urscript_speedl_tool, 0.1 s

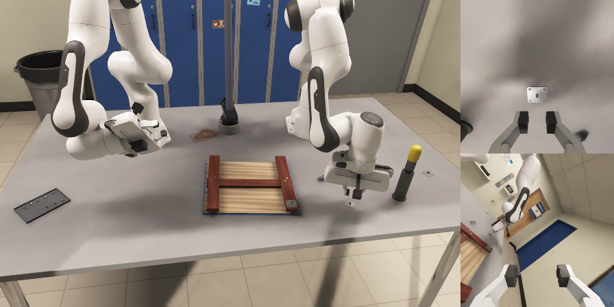R -201 525 924, 96 -29 -2, -26 -80 -54, 49. L 429 764 935, 0 100 0, -96 0 27, 22. Camera 1576, 1 55 84, 100 -2 0

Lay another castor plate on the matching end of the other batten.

speedl(in_tool([0.000, 0.000, 0.000, 0.00, 0.00, 0.00]), a=5) # right
rq_move(99) # right
speedl(in_tool([0.000, 0.000, 0.020, 0.00, 0.00, 0.00]), a=5) # left
rq_move(186) # left
